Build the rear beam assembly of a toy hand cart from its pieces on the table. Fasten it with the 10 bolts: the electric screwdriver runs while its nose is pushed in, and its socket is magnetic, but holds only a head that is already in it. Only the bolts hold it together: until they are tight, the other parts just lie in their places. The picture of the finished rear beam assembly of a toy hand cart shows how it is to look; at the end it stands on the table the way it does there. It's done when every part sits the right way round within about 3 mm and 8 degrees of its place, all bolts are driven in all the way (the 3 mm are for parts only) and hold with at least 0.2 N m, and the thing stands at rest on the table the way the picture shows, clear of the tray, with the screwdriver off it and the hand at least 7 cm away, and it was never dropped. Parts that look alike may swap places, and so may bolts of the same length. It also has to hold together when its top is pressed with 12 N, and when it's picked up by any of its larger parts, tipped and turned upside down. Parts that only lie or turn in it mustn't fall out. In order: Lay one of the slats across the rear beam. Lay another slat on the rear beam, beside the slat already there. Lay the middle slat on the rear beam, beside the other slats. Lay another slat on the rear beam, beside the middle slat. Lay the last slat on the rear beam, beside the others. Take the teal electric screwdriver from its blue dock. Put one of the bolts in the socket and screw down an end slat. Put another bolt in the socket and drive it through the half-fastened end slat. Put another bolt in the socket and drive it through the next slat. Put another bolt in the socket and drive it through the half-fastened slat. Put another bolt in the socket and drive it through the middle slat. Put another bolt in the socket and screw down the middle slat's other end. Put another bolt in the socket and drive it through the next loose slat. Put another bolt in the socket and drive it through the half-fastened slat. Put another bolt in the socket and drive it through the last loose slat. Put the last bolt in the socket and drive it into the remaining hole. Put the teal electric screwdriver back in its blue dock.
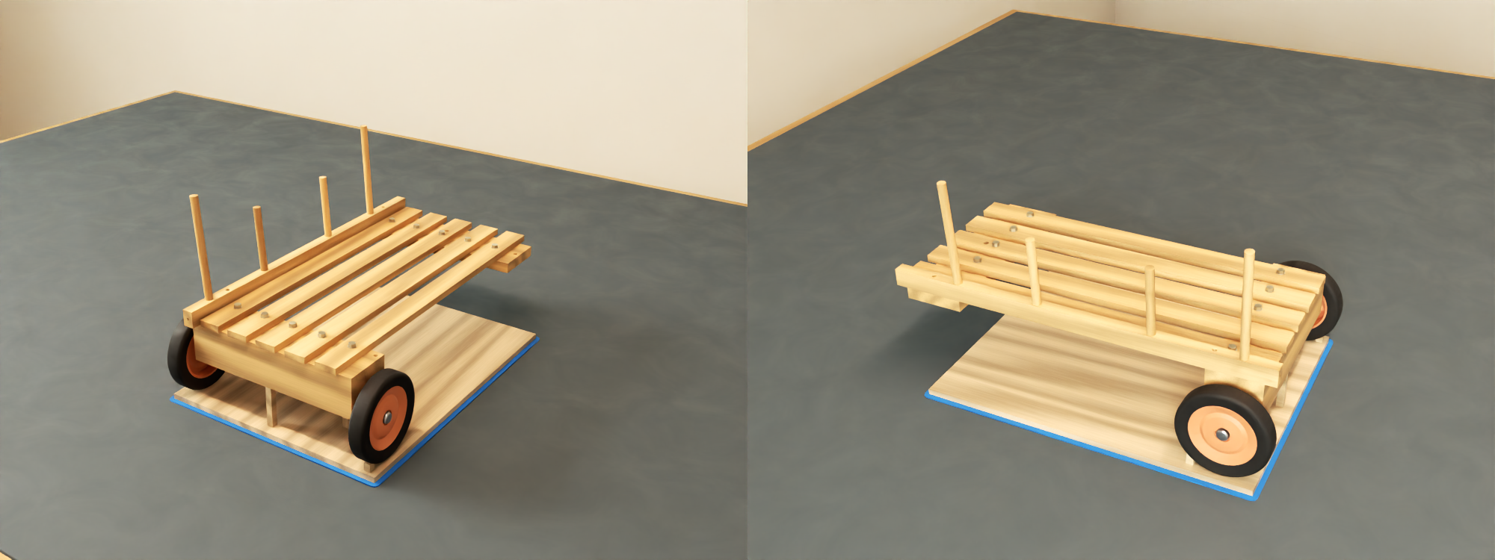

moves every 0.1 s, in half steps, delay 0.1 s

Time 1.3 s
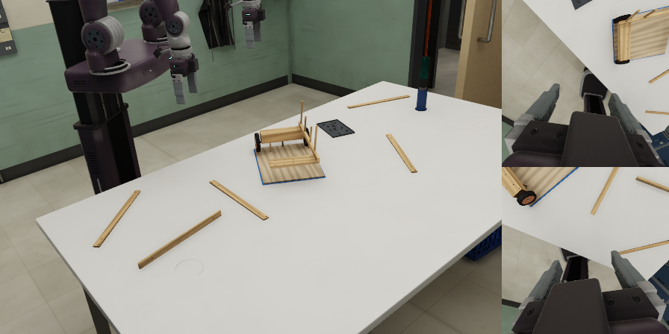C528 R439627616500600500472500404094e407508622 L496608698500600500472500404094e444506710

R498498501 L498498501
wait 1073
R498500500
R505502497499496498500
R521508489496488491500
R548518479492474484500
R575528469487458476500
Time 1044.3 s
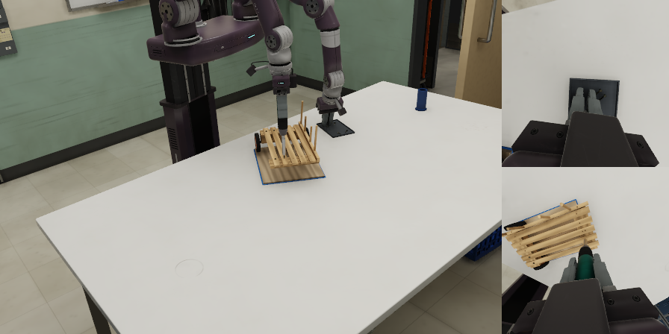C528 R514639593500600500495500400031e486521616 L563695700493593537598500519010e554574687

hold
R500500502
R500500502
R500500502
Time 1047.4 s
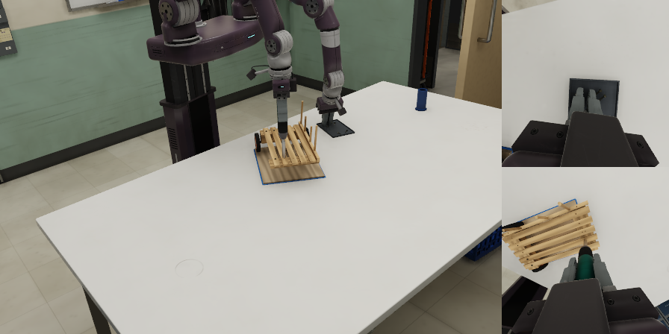C528 R514642593501600500494500400031e487524615 L563695700493593537598500519010e554574687

hold
hold
hold
hold
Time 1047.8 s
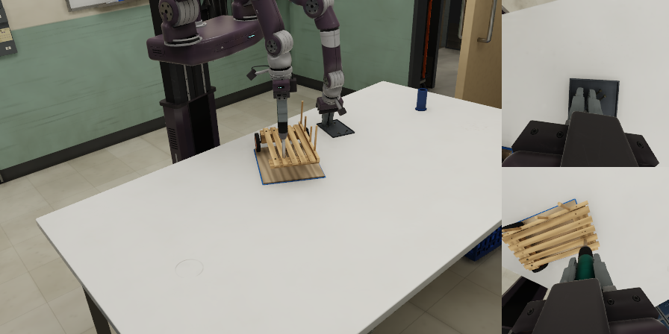C528 R514642593500600500494500400031e487524615 L563695700493593537598500519010e554574687

R500506502
hold
hold
hold
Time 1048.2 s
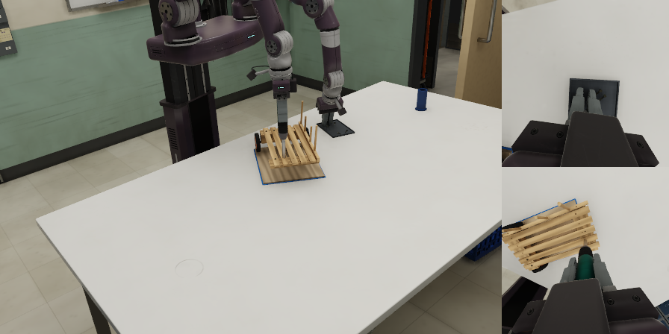C528 R514642593500600500494500400031e487524615 L563695700493593537598500519010e554574687

hold
R498506501
hold
hold
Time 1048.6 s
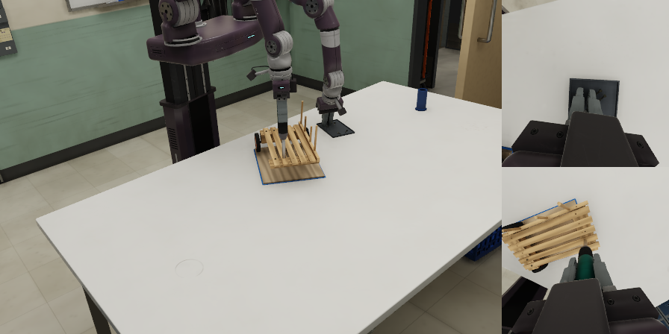C528 R514642593500600500494500400031e487524615 L563695700493593537598500519010e554574687

hold
R500506502
hold
hold
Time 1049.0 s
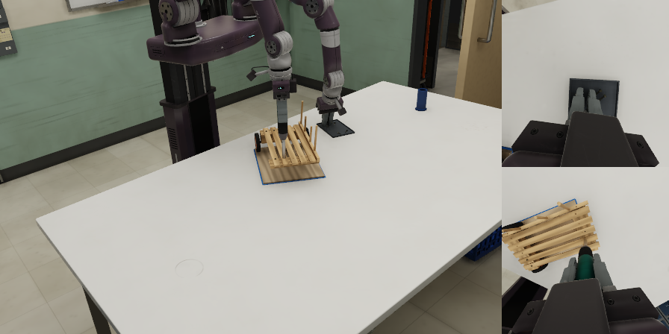C528 R514643593500600500494500400031e487524615 L563695700493593537598500519010e554574687

R500504502500502500500
R500506502
hold
hold
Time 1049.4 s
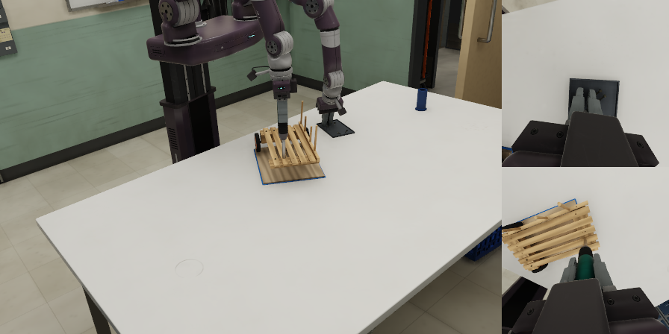C528 R514643593500600500494500400031e488524615 L563695700493593537598500519010e554574687

hold
hold
hold
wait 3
Re490516506
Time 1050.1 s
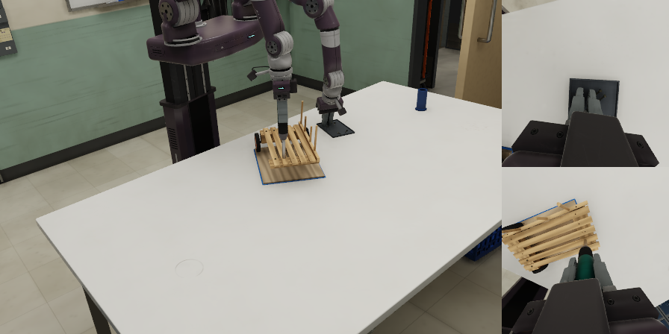C528 R514643593500600500493500400031e488524615 L563695700493593537598500519010e554574687

hold
R497506503500500498500 L498498500500500500497
R498504501
R498502501 L500500500500500500497
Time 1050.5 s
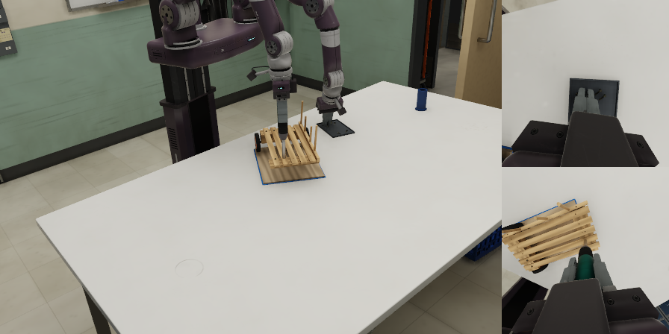C528 R514643593500600500493500400031e486525616 L563695700493593537598500519004e555574687

R498496501
R500488502
R500478502
R500466502
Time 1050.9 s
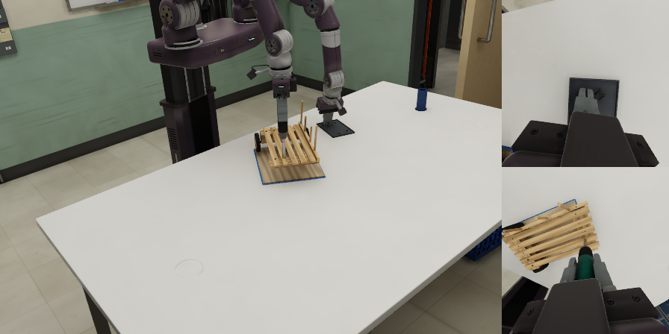C528 R514641593500600500493500400031e486525616 L563695700493593537598500519002e555574687

R498458501 L497500503500500500506
R498462501
R498470501
R500480502
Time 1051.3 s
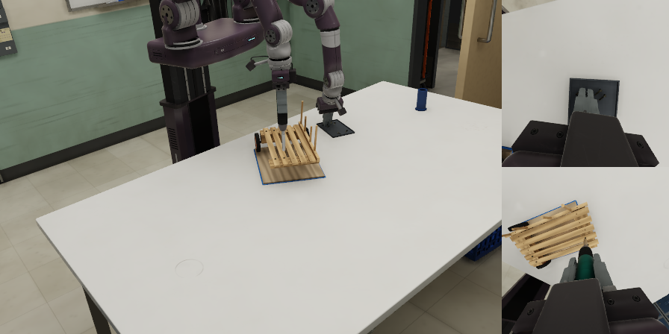C528 R514634593501600500493500400031e483520618 L563695700493593537598500519002e555574687

R500488502
hold
hold
hold
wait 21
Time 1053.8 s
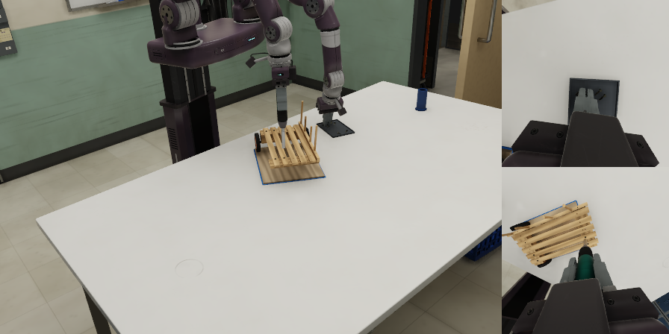C528 R514632593501600500493500400031e482518619 L563695700493593537598500519002e555574687

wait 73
R499496504 L498496501
R497494512503500497500 L498492501
R495492528506498493500 L496484499498502501500
R491490545507496489500 L489472495495506505500
R488486567512494484500 L480462489490514508500
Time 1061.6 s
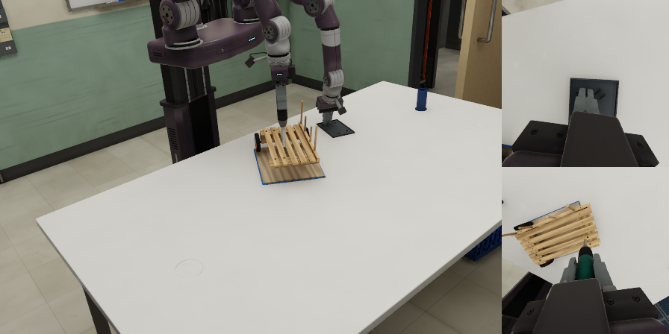C528 R514632596503600502494502400031e481517620 L563694699493593537598500519002e555572687

R485484587516492477500 L470456480483526512500
R485482597519492474500 L460452470475536519500
R484484595518492476500 L448448461468546523500
R486484585516492477500 L440448459464548522500
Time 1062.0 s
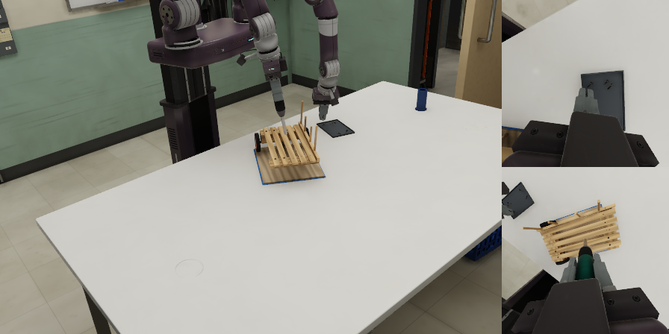C528 R512630612518598513500513401031e476512625 L557685695491596527600509500002e554561686

R487486573513492479500 L447454463467544517500
R488486561512494482500 L458462469472538512500
R490488559512494484500 L464466471475536510500
R488486569513494480500 L459460466469540511500
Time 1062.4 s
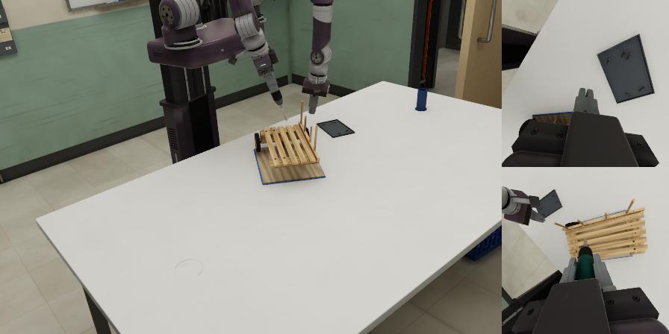C528 R509627628531592523508522403031e468511632 L547675687486599509592517466002e551549685

R484484583514494477500 L449448457460548511500
R483484588514494477500e475504529 L447446456459550509500
R486486585514494477500e491504519 L452454462464544506500
R495494571513494480500 L464466471472532504500
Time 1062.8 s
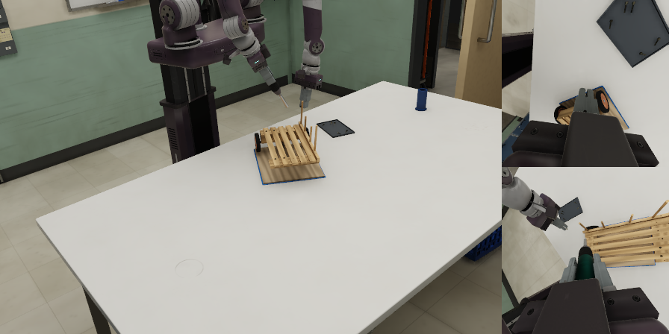C528 R507625644543584533515529405031e462511639 L537666679480598491575509435002e539541692

R503502556510494486500e511514507 L476476480481522504500
R505508538506496491500 L488486489489512504500
R505512522e523514497 L495494497
R505510512 L498496500498502500500
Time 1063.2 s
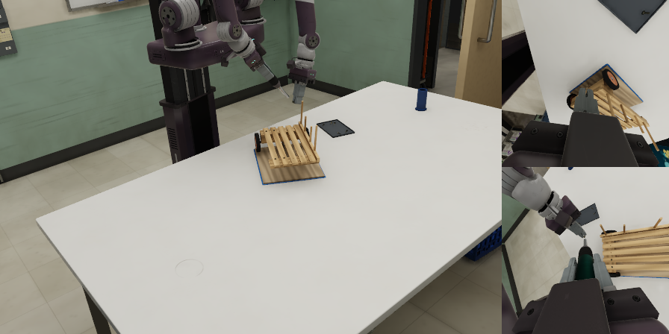C528 R507625655551577539522533408031e463514641 L532661675475595481562500422002e534539697

R502506509 L498498501
Re511504496
R497498503
hold
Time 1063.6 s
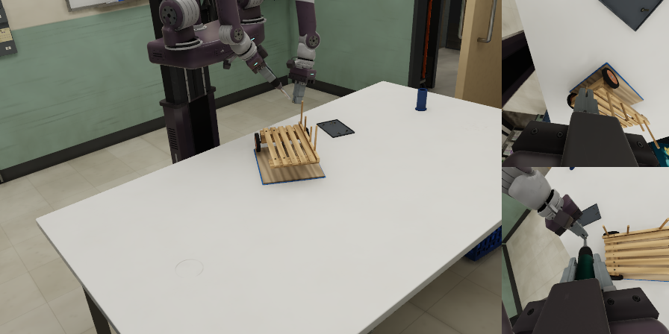C528 R508627657551576540522533408031e466515640 L532661675475595480562500421002e533539697

hold
hold
hold
hold
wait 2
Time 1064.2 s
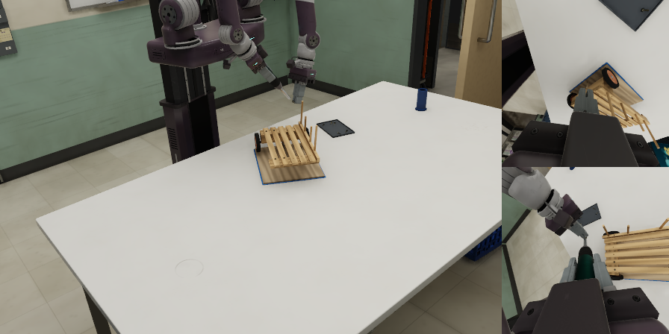C528 R508627657551576540522533408031e467515640 L532661675475595480562500421002e533539697

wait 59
L496496501
L491492502
L489490504
L489490502
L490490498
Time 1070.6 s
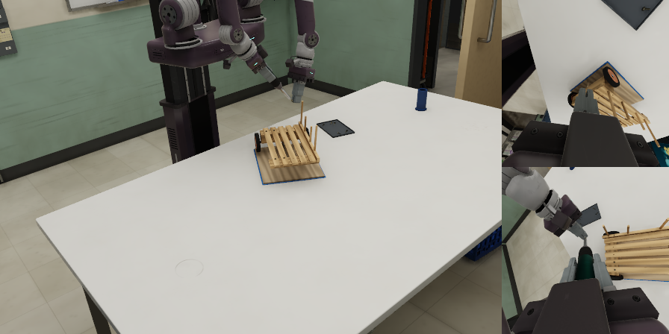C528 R508627657551576540522533408031e467515640 L531660675476595480562499421002e532537697

L493488496
L495490497
L496494499
hold
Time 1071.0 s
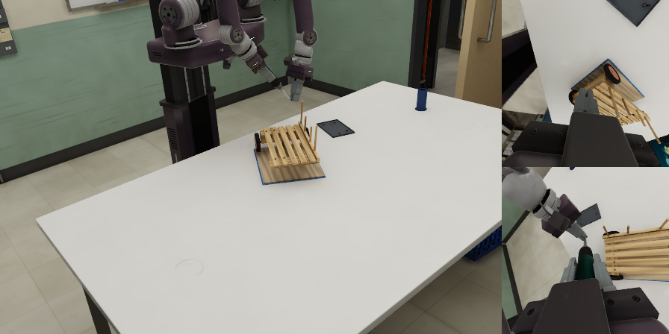C528 R508627657551576540522533408031e467515640 L529658674475595480562500421002e531536697

L498496501
hold
hold
L496496499
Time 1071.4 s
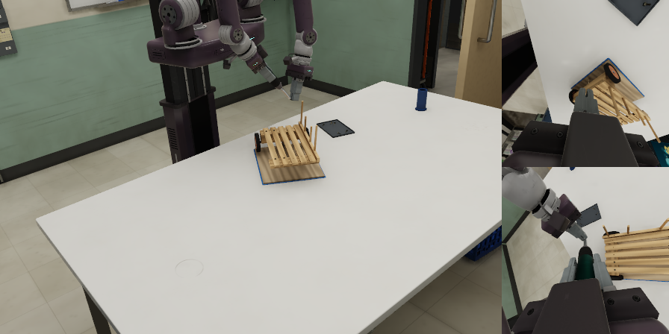C528 R508627657551576540522533408031e467515640 L529657674475595480562500421002e531535697

hold
hold
L498496501
hold
L498498501
